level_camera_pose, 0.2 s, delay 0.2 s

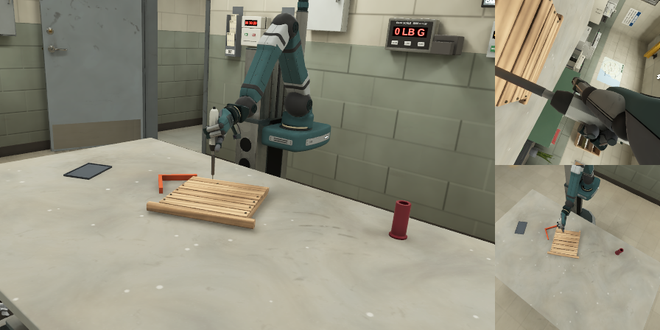R -139 318 1311, -89 34 -30, 28 -12 -95, 0, tips 65 96 79, 22 32 68, 4 34 59. Base. Camera 501, 2 29 96, 100 -6 0
R465580578411534470528488405000t500500500i500500500m500500500 B500500500

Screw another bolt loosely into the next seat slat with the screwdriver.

R483577569415534459540489409000t499500501i501502495m500505496
